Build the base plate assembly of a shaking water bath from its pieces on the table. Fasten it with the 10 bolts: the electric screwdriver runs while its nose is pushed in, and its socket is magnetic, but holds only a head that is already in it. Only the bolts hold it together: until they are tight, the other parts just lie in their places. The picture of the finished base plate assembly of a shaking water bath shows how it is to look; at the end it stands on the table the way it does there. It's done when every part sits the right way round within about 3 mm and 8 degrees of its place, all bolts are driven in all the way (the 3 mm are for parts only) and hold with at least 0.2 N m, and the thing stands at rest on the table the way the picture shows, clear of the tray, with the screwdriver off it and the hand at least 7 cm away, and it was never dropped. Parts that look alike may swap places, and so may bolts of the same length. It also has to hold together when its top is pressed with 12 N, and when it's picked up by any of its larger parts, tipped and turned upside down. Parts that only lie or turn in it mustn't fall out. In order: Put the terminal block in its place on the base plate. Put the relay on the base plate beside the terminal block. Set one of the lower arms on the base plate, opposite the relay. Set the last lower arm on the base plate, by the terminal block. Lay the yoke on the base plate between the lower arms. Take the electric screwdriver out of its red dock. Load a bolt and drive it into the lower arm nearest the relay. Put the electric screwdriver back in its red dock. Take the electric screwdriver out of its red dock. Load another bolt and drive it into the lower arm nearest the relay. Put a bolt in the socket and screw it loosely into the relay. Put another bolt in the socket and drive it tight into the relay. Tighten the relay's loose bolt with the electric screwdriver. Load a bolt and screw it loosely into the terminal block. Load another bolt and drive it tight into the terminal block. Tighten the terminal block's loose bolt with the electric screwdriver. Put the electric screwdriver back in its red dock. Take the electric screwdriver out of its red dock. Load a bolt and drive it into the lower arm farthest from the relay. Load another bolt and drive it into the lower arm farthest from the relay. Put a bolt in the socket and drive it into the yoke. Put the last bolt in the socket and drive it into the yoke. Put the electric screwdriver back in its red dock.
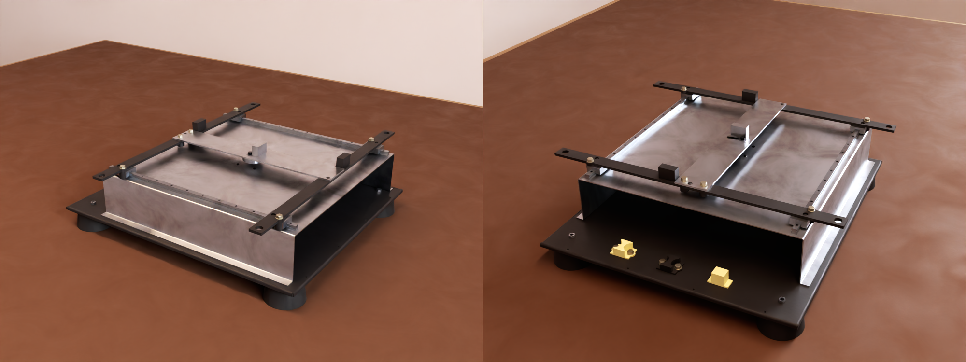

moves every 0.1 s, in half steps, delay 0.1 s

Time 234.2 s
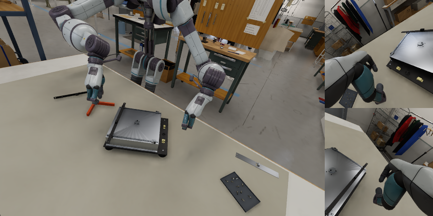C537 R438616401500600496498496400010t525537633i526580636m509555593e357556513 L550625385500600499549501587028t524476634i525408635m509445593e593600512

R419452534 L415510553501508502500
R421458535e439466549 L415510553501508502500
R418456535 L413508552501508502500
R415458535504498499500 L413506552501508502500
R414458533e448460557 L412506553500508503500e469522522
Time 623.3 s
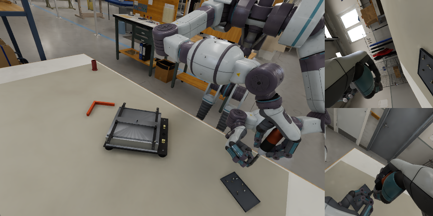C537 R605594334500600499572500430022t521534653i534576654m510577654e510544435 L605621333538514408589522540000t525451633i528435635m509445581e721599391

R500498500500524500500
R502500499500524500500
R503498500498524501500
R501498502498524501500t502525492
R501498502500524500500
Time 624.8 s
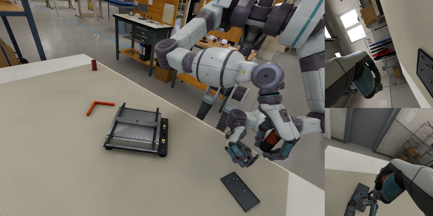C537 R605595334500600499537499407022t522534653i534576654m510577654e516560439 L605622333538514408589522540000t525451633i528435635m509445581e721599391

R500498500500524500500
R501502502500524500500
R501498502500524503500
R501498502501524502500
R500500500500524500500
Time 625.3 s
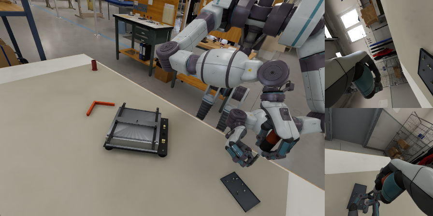C537 R605594334500600500515500401022t522534653i534576654m510577654e519563438 L605621333538514408589522540000t524451633i528435635m509445581e721599391

R500500500500524500500
R500500500501524502500
R500498500500524503500
R501498502500524503500
R501498502500524500500
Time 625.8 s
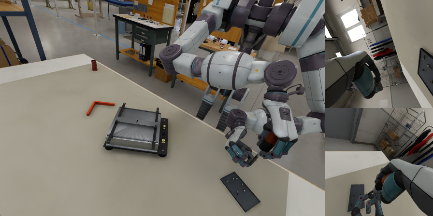C537 R605595333500600500492500400022t522534653i534576654m510577654e523566437 L605621333538514408589522540000t524451633i528435635m509445581e721599391

R500500500500524500500
R500500500501524502500
R500500500501524502500
R502498499500524500500
R500498500500524500500 Li500501500
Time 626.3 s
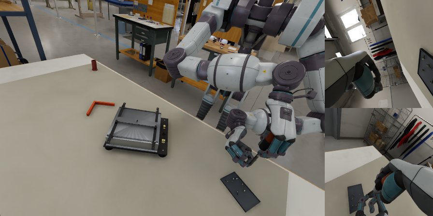C537 R605595333500600500469500405022t522534653i534576654m510577654e528568434 L605621333538514408589522540000t524451633i528435635m509445581e721599391

R501500502501522502500
R501500502500514503500
hold
hold
hold
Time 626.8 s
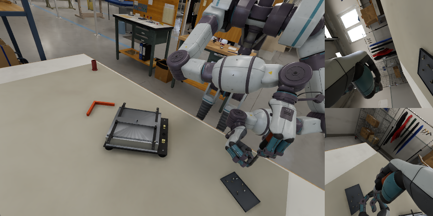C537 R605595333499600500457499410022t522534653i534576654m510577654e533570432 L605621333538514408589522540000t524451633i528435635m509445581e721599391

Re573594531
L500500500t500497498
Lt500499500i500501500
Lt500501500i500500499
Li500499500
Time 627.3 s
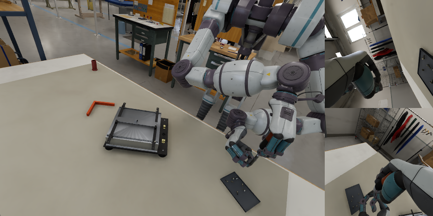C537 R605594333499600500457499410022t522534653i534576654m510577654e542582436 L605621333538514408589522540000t524451633i528435635m509445581e721599391

Lt500502500
Lt500502500i500498500
Lt500504500i499496500
Lt500506500i499491500m500501504
Lt500504500i499490500m500500507
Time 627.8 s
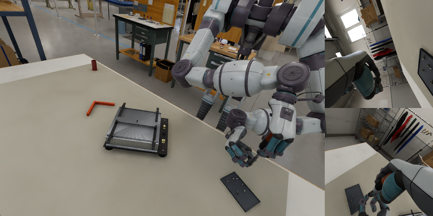C537 R605595334499600500457500410022t522534653i534576654m510577654e542582436 L605621333538514408589522540000t524454633i527431635m509445581e721599391

Li499495500m500500508
Lm500500507
Li500502500m500500505
hold
Lm500500502
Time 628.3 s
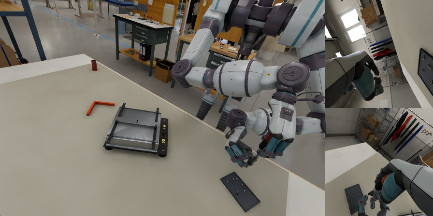C537 R605595334499600500457500410022t522534653i534576654m510577654e542582436 L605621333538514408589522540002t524457633i527425635m509445592e721599391

R500496500
R501490502e493488495
R501482502t501525493e484476490
R500470500e478464482
R500464500e482464481
R500462500t501525492e481458479
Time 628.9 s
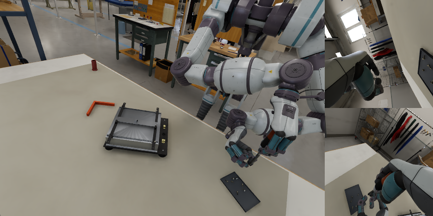C537 R605591334499600500457499410022t522534653i534576654m510577654e539577434 L605621333538514408589522540001t524457633i527426635m509446593e721599391

R500466500e477454480
R499482498
hold
R500498500502500499500
hold
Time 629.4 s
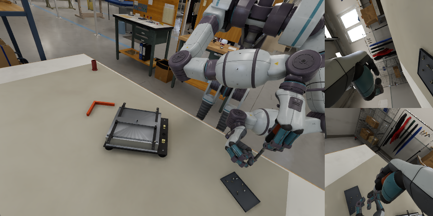C537 R605585333499600500457499410022t522534653i534576654m510577654e535569430 L605621333538514408589522540001t524457633i527426635m509446593e721599391

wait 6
Rm499488495
hold
hold
hold
hold
hold
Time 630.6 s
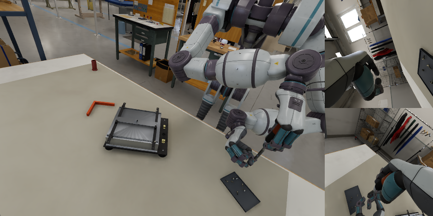C537 R605585333499600500457500410022t522534653i534576654m509577654e535570430 L605621333538514408589522540001t524457633i527426635m509446593e721599391

hold
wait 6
R498496501
R498484501t500525492 L500510500501498502500
R497470503e492482491 L498522501501496504500
R485456507500496500500e465454492 L497522500502490512500
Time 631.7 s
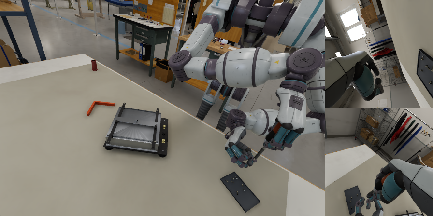C537 R605583334499600500457500410022t521534653i534576654m509577654e535569430 L605623333538515409588523541001t524457633i527426635m509446593e721599391

R467448516500490500500e430426500 L499516498506482521500
R441452532500484500500e403426526 L497510497507476525500
R418472548502478499500 L498512501508476527500
R409488556502474499500e402490582 L498512501508476527500
R410500557502472499500 L500512500508474527500
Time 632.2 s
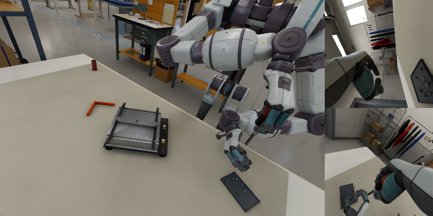C537 R591574342499600500470500405022t521534653i534576654m509577654e517555435 L605628332550530418573537558001t524457633i527426635m509446593e713606397

R413512557502472499500 L500510497506474526500
R413524557502474499500e428526609 L500512497506474526500
R411528559500474497500 L500510497507476528500
R410532560502474499500 L499508496508476527500
R411532556500474500500t502525493 L499508496507476525500e461518519
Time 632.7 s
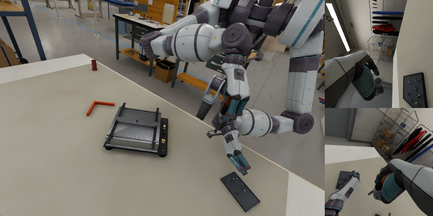C537 R567579357499600500495500400022t521534653i534576654m509577654e496559463 L606632332557549434546547575001t524457633i527426635m509446593e702614405

R415534550500474500500 L502512496506474526500
R415538550502474499500 L503512495507474528500
R416540552502476499500t502525492i498490496 L502512496508476527500
R418548551502476499500e470486603 L502512496507476525500e455522546
R421556548502476499500 L502512496507476525500e450524556
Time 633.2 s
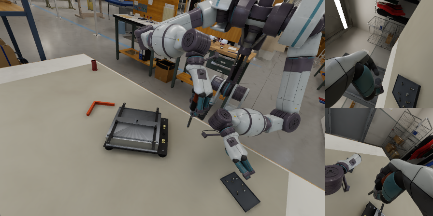C537 R544590372499600500519500402022t521534653i534576654m509577654e484558493 L606636331555568452515549586001t524457633i527426635m509446593e692619412

R425560545500478500500 L503512497506476526500
R436568541500482500500 L505514496506476526500e470508514
R451574532502486499500 L505512496508476527500
R471578521502490499500 L505512493508476527500e470506511
R486574511 L505514496507474525500
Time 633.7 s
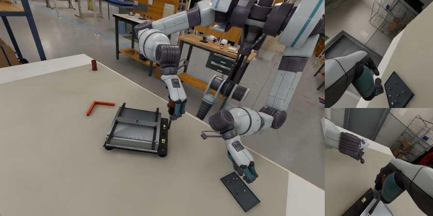C537 R527608382500600500537500407022t521534653i534576654m509577654e481557513 L607640331545584470482541589001t524457633i527426635m509446593e682623421

R495562504500498500500 L505512496507474525500
R498548501 L503512497507476528500
R498540501 L506512498506476526500
R500528503 L507512497507476525500
R498514501 L507514497508476527500
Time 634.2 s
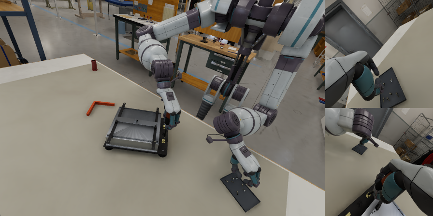C537 R525624384500600500538500408022t521534653i534576654m509577654e483563516 L608644331528595485452527584001t524457633i527426635m509446593e673625427

L507514497506476526500e475502517
R500500500 L507514497507476525500
L506510498508480522500
L504508499504484517500
L503506500502490509500
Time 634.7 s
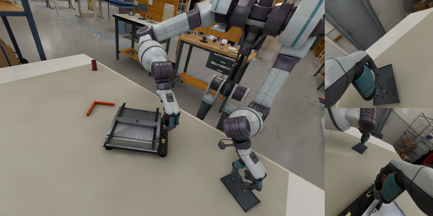C537 R525625383500600500538500408022t521534653i534576654m509577654e484564516 L608648330506600496432507573001t524457633i527426635m509446593e665625432

hold
hold
hold
hold
hold
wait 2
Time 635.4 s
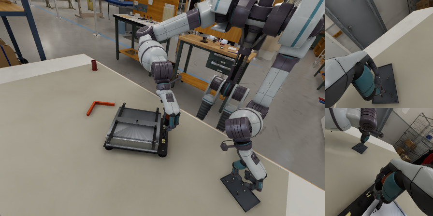C537 R525625384500600500538500408022t521534653i534576654m509577654e484564516 L609648330504600497429505571001t524457633i527426635m509446593e664626433

hold
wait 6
Rm499487495
R500500500
R500502500
R499504498
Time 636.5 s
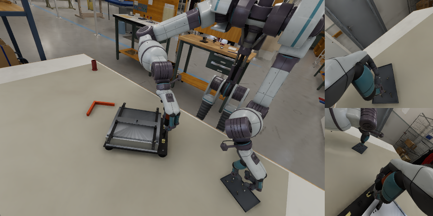C537 R525625383500600500538500408022t521534653i534576654m509577654e484564516 L609648330504600497429506571001t524457633i527426635m509446593e664626433

R497506500
R498506501
hold
R500502500e497494497
R500502500
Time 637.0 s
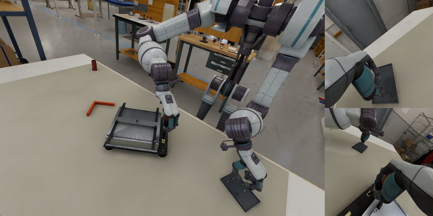C537 R525627383500600500538500408022t521534653i534576654m509577654e484564516 L609648330504600497429506571001t524457633i527426635m509446593e664626433

R500502500
hold
R500500500i498490497
R500502500
hold
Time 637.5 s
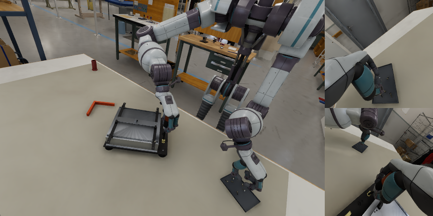C537 R525628383500600500538500408022t521534653i534576654m509577654e484564516 L609648330504600497429506571001t524457633i527426635m509446593e664626433

R501502502
R500498500
hold
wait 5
R501498504
R502500506
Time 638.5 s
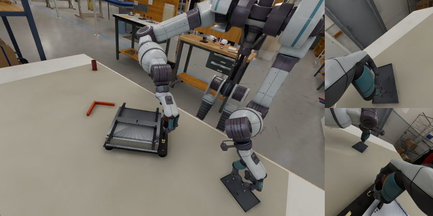C537 R525628383500600500538500408022t521534653i534576654m509577654e484564516 L609648330504600497429506571001t524457633i527426635m509446593e664626433

R500500503
R494500499503500500500
R496500495
R499500493
R503500495500500500500
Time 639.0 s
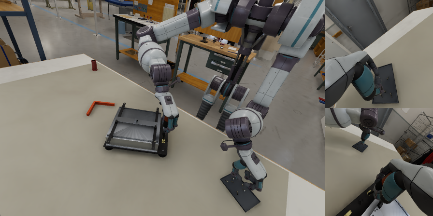C537 R524628384500600500538500408022t521534653i534576654m509577654e484564516 L609648330504600497429506571001t524457633i527426635m509446593e664626433

R507500499
R505500503
R501500507
R497500505
R494500502
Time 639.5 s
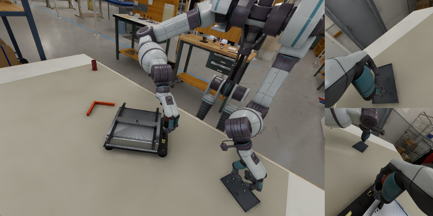C537 R525628384500600500538501408022t521534653i534576654m509577654e484564516 L609649330504600497429506571001t524457633i527426635m509446593e664626433

R495500497
R498500494
R503500495
R506500498
R504500502
